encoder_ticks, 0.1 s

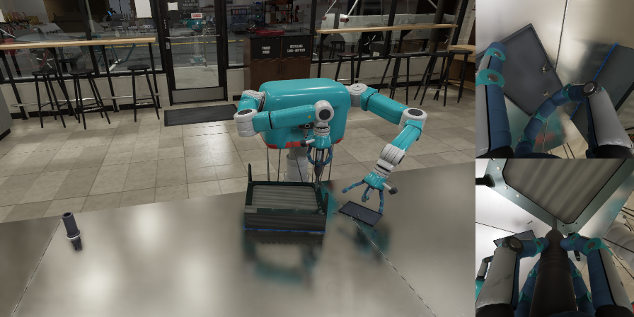R joints 87 35 -61 94 93 -101 -79, 448 -75 219, -2 2 -100, -91 41 2, 25, tips 0 -19 122, 18 0 122, 0 20 122, -19 0 122. L joints 76 39 -75 77 -81 60 14, 541 85 74, 3 -43 -90, 83 -50 27, 0, tips 0 5 110, 76 0 122, 0 -6 111, -79 0 121. Torso joints 392. Base. Camera 1484 -544 793, -89 12 -45, 15 99 -3
3043,2449,1356,3117,3101,904,1146,25,0,-19,122,18,0,122,0,20,122,-19,0,122,2914,2497,1192,2930,1131,2731,2205,0,0,5,110,76,0,122,0,-6,111,-79,0,121,392,0,0,2048

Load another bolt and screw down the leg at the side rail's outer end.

3036,2447,1351,3116,3096,909,1144,10,-1,7,105,-15,1,98,-3,-15,96,15,1,97,2902,2504,1211,2936,1144,2732,2094,0,0,1,108,75,0,122,0,1,106,-79,0,121,392,0,0,2048
